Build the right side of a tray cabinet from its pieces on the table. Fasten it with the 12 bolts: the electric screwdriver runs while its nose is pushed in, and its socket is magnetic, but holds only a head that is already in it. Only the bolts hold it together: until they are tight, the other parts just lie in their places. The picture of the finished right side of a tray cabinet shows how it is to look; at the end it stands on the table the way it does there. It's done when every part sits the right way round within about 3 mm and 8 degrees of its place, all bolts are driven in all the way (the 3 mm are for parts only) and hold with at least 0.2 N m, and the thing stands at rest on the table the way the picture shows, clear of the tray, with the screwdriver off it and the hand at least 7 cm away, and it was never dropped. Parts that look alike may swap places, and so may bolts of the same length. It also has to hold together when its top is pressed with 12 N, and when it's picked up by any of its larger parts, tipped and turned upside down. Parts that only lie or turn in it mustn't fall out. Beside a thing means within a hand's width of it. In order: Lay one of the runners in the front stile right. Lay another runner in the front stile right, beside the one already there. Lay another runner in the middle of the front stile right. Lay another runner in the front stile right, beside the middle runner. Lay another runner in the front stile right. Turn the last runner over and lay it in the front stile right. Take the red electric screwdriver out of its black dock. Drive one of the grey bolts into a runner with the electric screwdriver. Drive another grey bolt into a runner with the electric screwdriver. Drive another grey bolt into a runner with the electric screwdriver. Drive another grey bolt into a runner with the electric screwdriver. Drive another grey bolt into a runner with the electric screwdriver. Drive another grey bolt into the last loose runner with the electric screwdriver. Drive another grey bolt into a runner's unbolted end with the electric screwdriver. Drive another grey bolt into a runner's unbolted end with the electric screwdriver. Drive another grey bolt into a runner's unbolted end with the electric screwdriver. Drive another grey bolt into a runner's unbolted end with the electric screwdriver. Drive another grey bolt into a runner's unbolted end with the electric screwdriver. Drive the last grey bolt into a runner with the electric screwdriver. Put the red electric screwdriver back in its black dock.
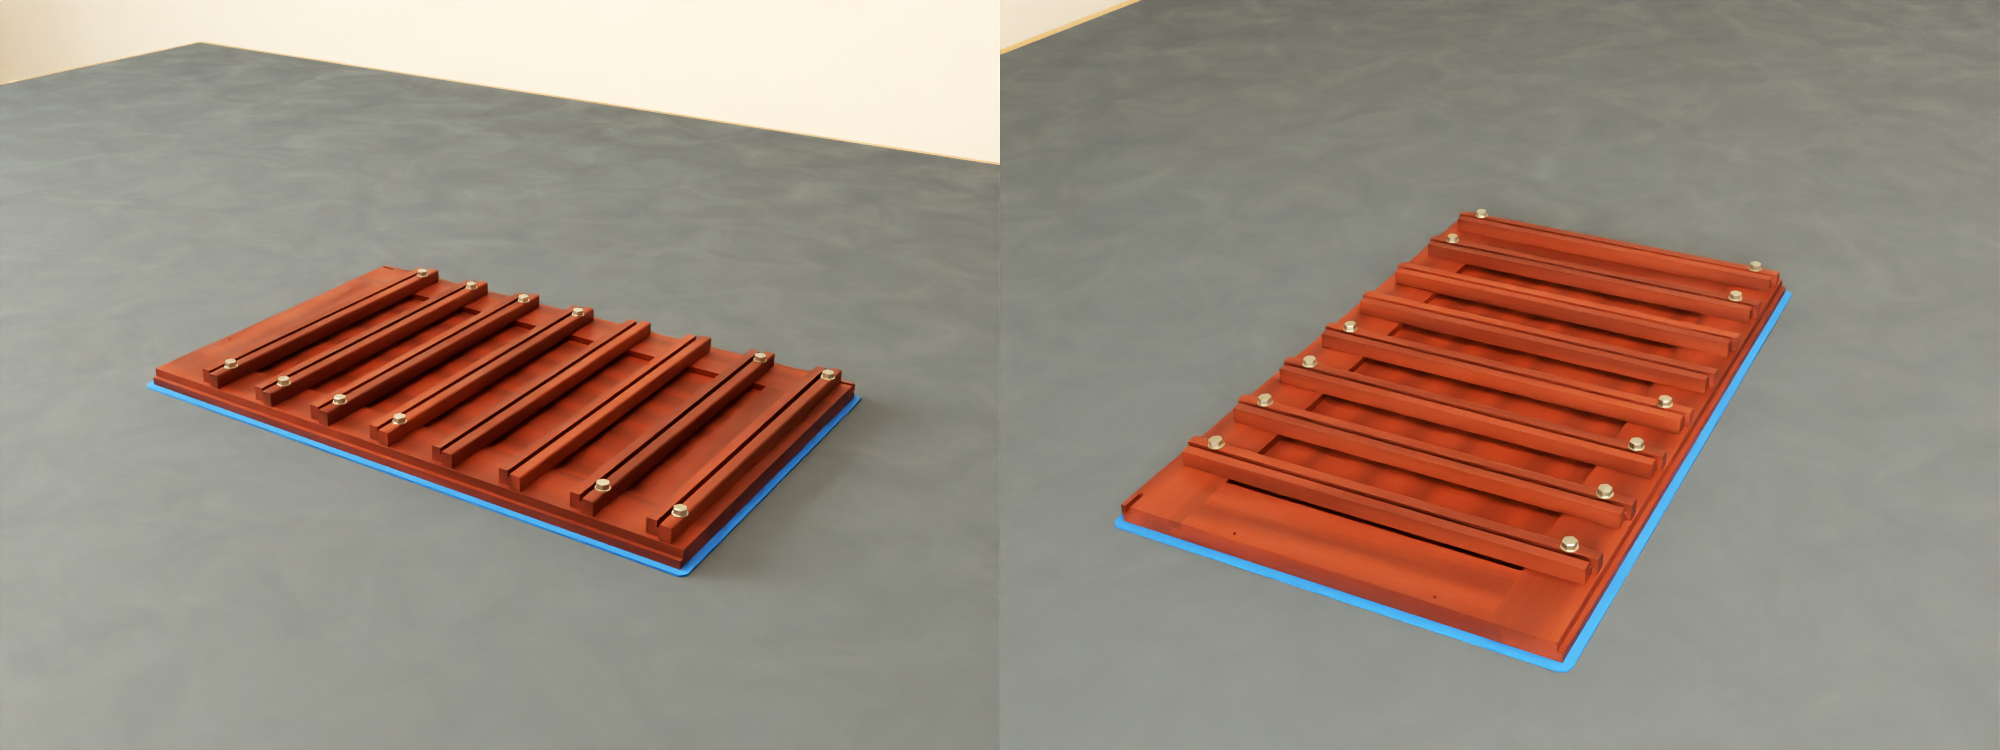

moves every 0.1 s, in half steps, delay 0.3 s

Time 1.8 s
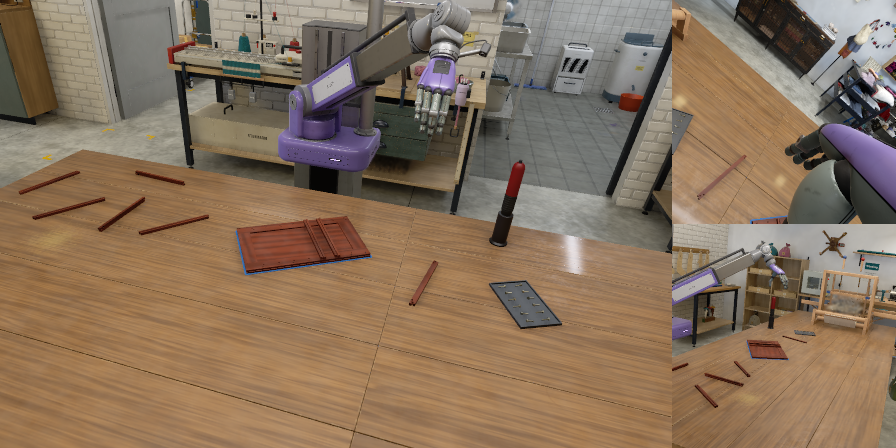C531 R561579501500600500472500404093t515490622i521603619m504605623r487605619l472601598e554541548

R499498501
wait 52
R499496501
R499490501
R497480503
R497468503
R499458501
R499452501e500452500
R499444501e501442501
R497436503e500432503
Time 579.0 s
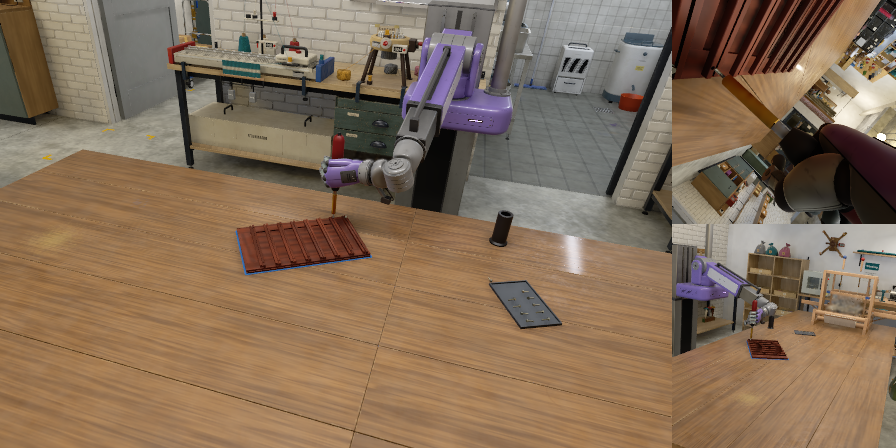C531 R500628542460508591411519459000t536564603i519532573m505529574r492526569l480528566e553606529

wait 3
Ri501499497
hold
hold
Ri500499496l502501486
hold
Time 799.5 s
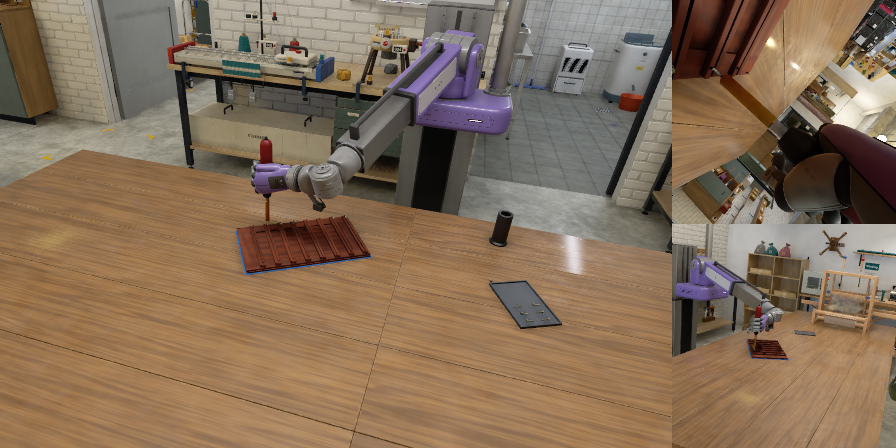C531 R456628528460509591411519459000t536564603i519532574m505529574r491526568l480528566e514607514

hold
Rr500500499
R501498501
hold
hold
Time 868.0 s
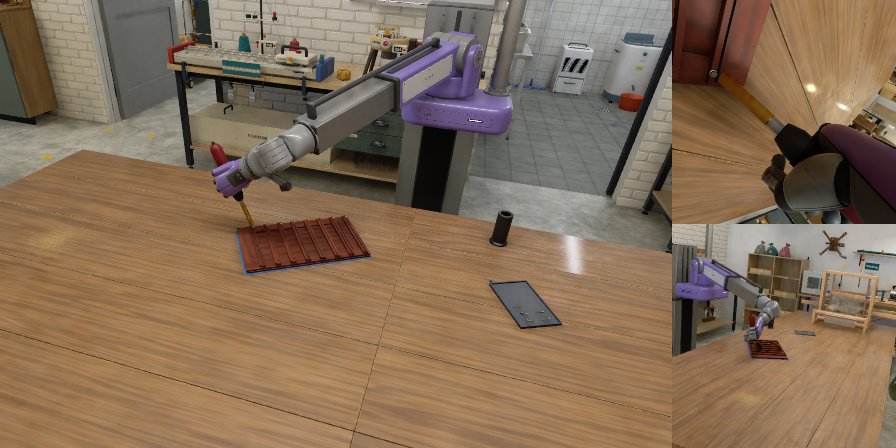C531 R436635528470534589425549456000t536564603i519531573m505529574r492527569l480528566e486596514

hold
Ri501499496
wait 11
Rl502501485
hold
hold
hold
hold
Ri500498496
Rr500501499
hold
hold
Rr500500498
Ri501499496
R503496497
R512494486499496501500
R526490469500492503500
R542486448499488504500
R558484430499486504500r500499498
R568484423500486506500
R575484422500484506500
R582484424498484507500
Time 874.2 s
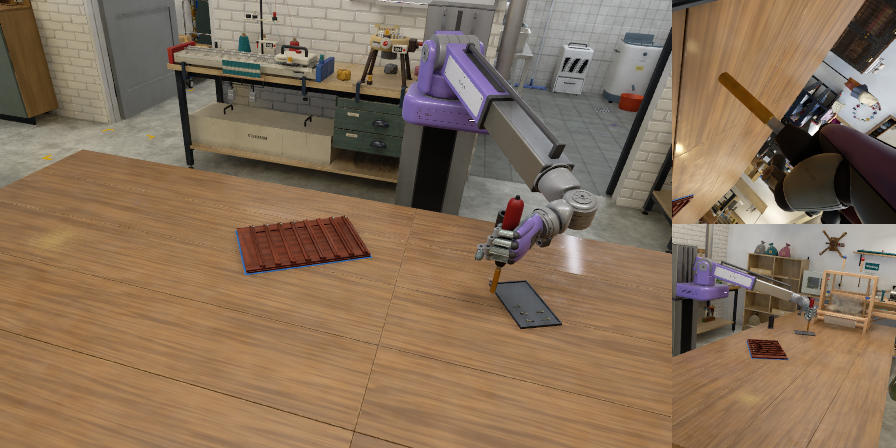C531 R583625449404512527476522405000t536564603i519532573m505529574r492526568l480528566e633604486

R523524503
R506520503499500499500
R499512504
hold
R497500503500500497500
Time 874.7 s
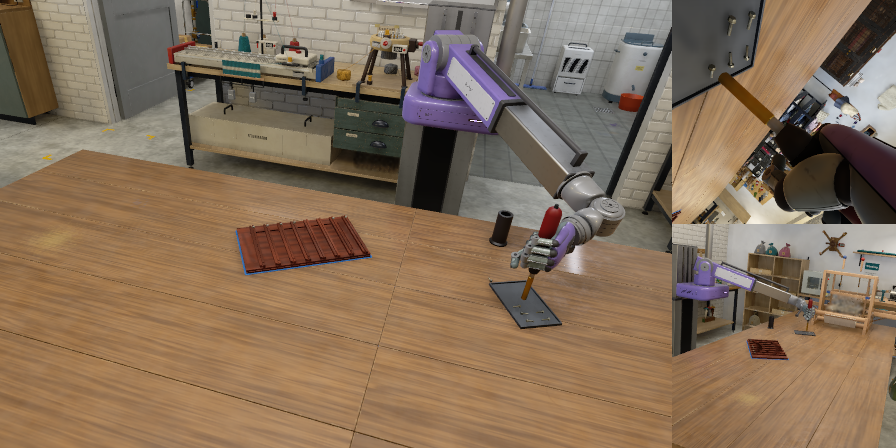C531 R597630449403510520482520404000t536564603i519532573m505529574r492526568l480528566e642608489

hold
R499496501l502501484
hold
hold
Rr500500499
hold
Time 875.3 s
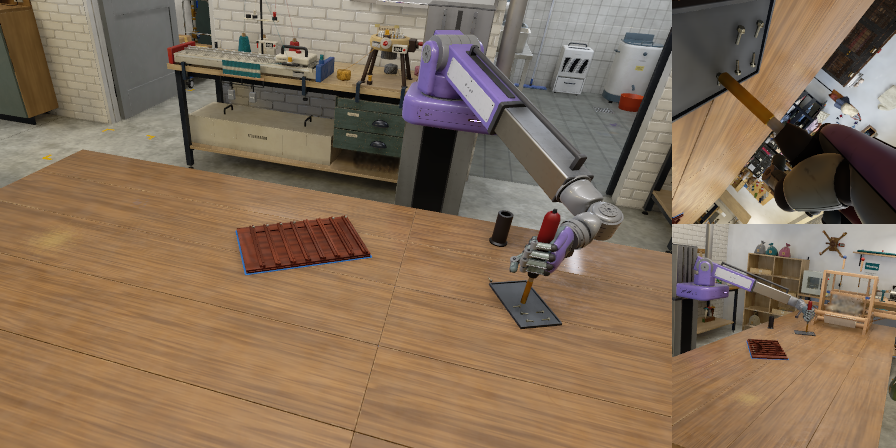C531 R597632450403511520482520404000t536564603i519531574m505529574r492526568l480528566e642610489

Ri501498496
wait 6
Ri501499496
hold
hold
hold
hold
Rl502501485
Ri501500497
hold
hold
R494498500500498497500
R489500497500496497500
R489504497
R493508498500498500500
R497506500
R497502500
R497498500500494497500
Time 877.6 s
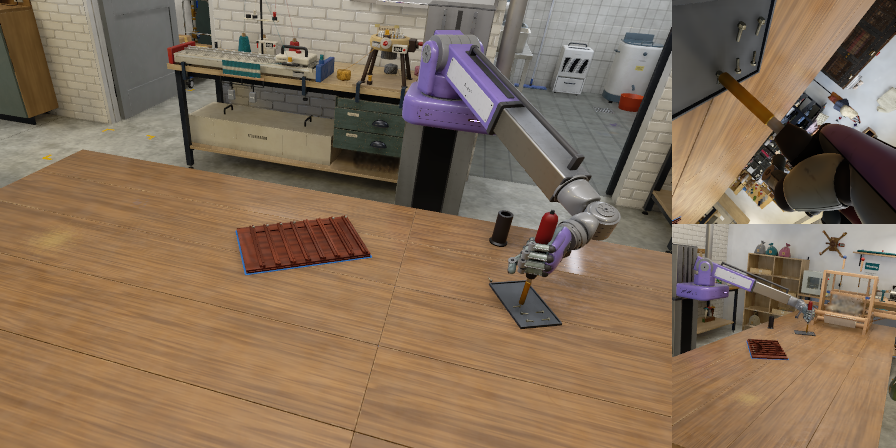C531 R595633449402511518484520403000t536564603i519532574m505529574r492526568l480528566e640610489

R497498497499484499500
R497498497500476500500
R497496494500470500500r500501498
R497496494500468500500
R499498496499468499500i500499496
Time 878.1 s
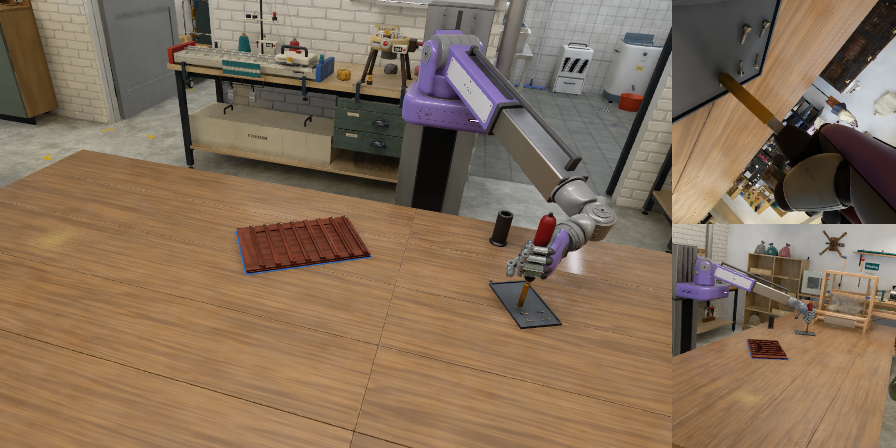C531 R595634448402511514489520403000t536564603i519532574m505529574r492526568l480528566e639611491

R499498496499468499500
R499498496500468500500
R497498494500468500500r500500499
R499498496500468500500
R500498494499468499500
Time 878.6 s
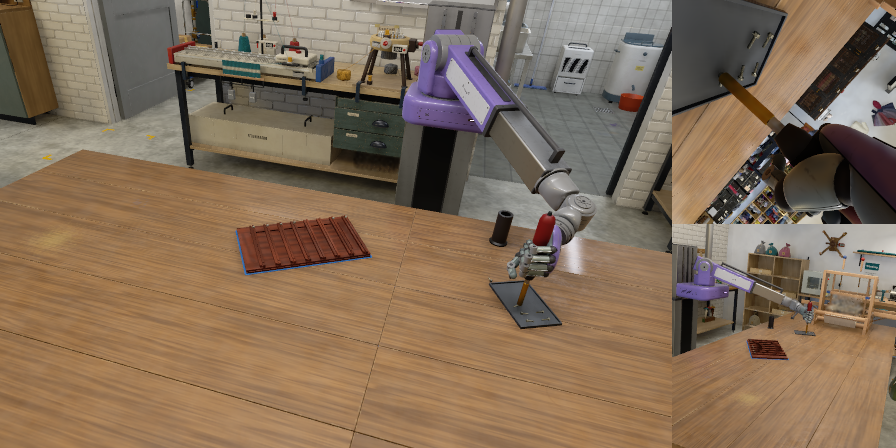C531 R595634445401511488514520403000t536564603i519532573m505529574r492527568l480528566e633611500

R499496493499468499500i501499496r500499498
R497496491500468500500
R497496491500466500500
R499496493499466499500
R500496494499468499500i501499497
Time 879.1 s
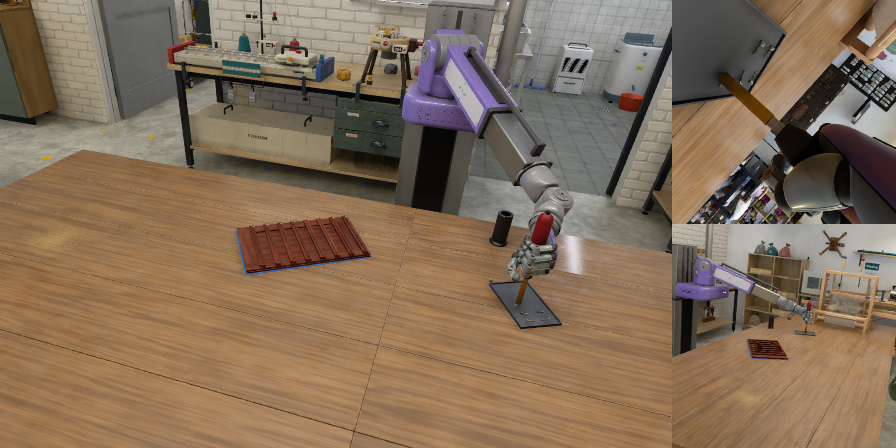C531 R595634442408511463539520410000t536564603i519532573m505529574r492526568l480528566e625610508

R501496496500468500500
R501498499500468500500
R500498500500476500500
R499498499501486499500
R500496497
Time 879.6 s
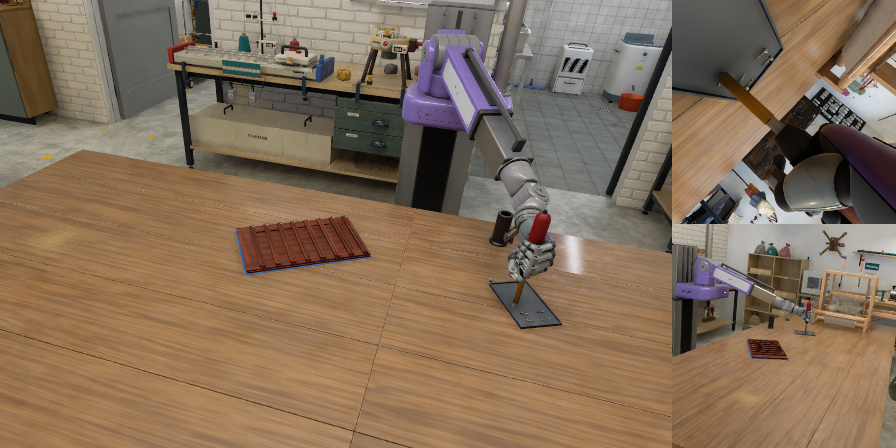C531 R596633439422510439562520424000t536564603i519532573m505529574r492526568l480528566e614610513

R500492500
R503486503
R506484506
R504488507
R501492504
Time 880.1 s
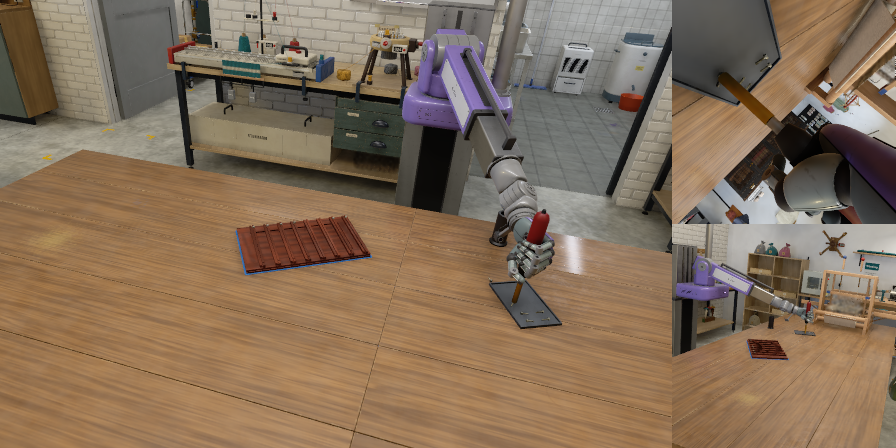C531 R597633438429511430570521432000t536564603i519531574m505529574r492526568l480528566e610610515

Rr499500499
hold
hold
hold
hold
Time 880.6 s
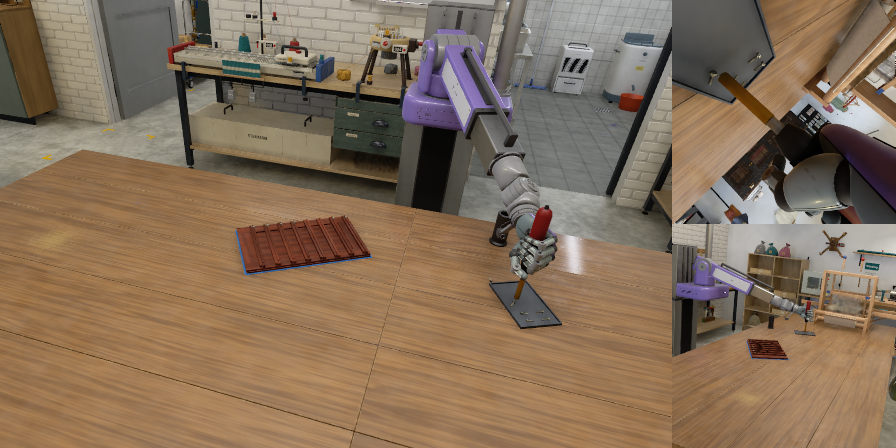C531 R598631439429511430570521432000t536564603i520531574m505529574r492526568l480528566e611608515

hold
Rr500500499
hold
hold
hold
Rl503501485
Ri502499496
Rr501501498
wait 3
Ri501499496l502501486
Rr499500499
hold
Ri500499496r499499499
hold
R497498506501506499500l502501486
R494498508501516499500
R493496513500526500500r500500498
R491496517500534500500
R490498518501540499500i501499497
R493498518501542499500
